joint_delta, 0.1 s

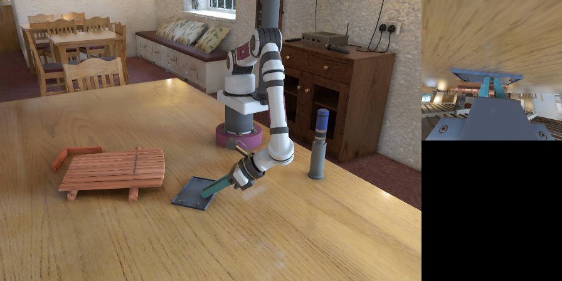R joints -71 63 88 -72 80 -51, 280 281 17, 55 -56 -62, 71 70 0, 10. Camera 664 1038 550, -43 -81 -41, -88 47 -1

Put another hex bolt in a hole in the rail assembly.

R500502499500499501490
